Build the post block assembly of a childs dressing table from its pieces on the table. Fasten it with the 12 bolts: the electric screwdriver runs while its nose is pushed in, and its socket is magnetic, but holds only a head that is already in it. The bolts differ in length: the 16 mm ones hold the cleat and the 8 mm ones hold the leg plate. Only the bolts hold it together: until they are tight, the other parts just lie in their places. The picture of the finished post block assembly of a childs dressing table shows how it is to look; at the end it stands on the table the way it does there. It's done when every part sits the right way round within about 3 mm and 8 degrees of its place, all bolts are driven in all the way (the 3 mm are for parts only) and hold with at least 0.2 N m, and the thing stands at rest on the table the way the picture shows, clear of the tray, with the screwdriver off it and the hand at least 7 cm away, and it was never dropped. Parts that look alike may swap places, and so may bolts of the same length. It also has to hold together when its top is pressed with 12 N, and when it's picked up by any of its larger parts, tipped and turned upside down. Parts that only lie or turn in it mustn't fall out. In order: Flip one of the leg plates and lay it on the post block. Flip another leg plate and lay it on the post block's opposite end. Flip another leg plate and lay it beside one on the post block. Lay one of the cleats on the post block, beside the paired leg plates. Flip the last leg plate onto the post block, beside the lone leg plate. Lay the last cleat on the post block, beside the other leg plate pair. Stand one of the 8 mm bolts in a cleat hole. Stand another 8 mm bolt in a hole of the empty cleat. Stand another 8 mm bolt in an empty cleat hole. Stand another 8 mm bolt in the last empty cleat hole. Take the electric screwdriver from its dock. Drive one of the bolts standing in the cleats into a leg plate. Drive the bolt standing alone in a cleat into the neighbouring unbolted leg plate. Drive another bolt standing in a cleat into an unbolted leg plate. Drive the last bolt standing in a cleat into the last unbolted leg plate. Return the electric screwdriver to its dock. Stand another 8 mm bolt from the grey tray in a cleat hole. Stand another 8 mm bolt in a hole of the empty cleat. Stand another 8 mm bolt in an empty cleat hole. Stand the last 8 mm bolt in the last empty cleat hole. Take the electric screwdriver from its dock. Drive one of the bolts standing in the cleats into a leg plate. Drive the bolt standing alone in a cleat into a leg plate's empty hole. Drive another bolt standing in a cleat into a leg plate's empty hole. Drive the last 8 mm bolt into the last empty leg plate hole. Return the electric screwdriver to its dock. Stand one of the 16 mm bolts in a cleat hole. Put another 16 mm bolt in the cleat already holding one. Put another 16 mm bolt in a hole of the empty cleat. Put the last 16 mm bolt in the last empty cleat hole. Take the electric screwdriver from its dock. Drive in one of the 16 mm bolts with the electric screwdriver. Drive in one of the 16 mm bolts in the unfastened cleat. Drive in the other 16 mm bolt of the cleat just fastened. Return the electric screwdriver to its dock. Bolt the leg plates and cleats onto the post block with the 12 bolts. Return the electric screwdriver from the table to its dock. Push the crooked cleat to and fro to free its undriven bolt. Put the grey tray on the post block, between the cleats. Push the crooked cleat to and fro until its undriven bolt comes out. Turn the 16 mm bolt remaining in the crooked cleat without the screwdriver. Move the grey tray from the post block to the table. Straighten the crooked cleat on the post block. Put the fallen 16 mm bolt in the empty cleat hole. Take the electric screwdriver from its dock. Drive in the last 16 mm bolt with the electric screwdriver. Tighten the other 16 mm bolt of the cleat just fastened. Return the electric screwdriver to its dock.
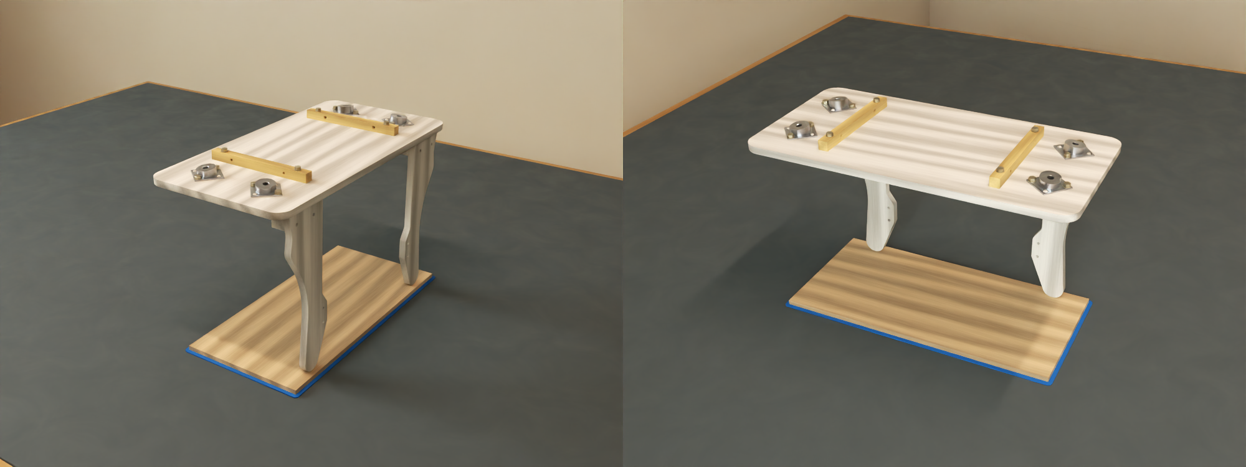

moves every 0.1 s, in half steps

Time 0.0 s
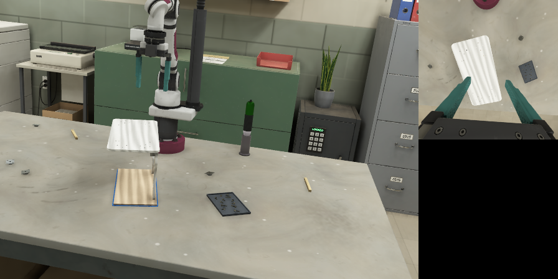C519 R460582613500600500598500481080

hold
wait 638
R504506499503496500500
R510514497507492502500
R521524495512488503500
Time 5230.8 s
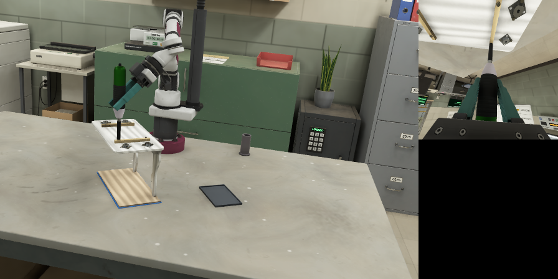C519 R436590577438570465548499413035

hold
R500506500
hold
hold
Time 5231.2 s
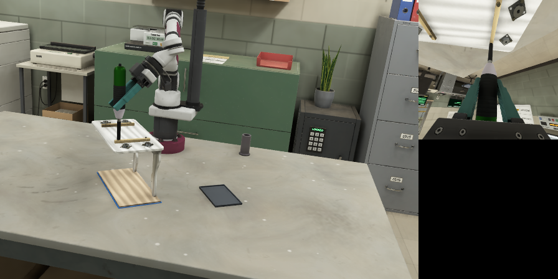C519 R436590577438570465548499413035

hold
hold
hold
hold
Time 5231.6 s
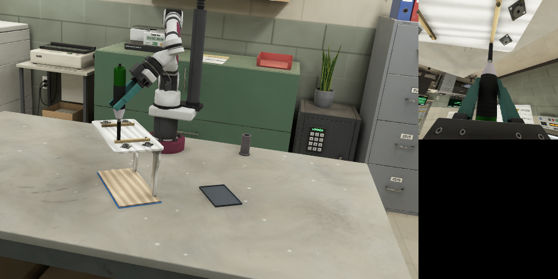C519 R436590577438570465548499413035

hold
R501506502
hold
hold
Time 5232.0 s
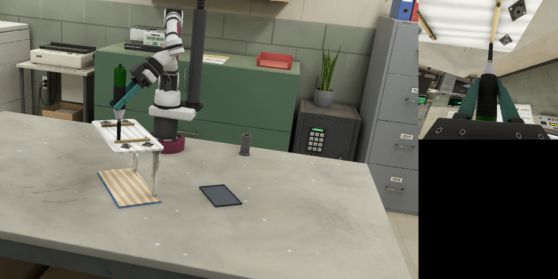C519 R436590577438570465548499413035

R500506500
hold
hold
hold
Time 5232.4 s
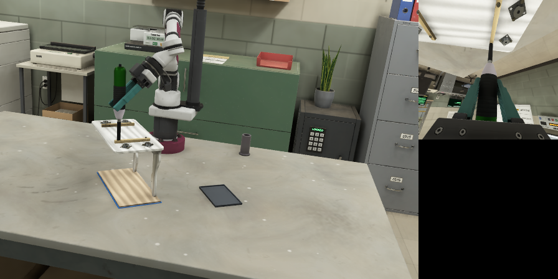C519 R436590577438570465549499413035

R500506500502500499500
hold
hold
hold
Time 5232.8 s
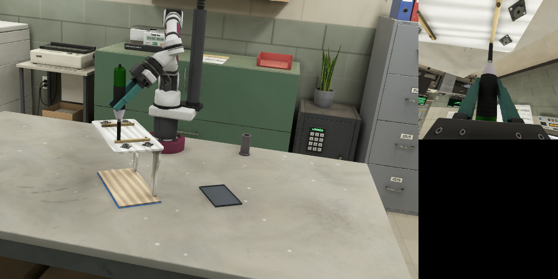C519 R436590577438570465549499413035

hold
hold
hold
hold
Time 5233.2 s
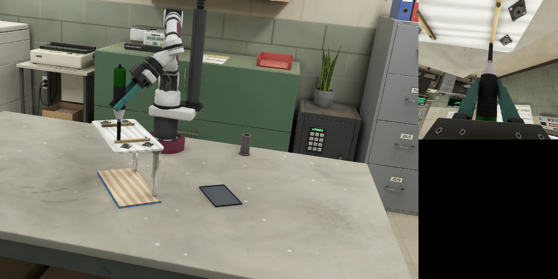C519 R436590577438570465549499413035

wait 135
R500504500
R498500501
R498498501
R500494500
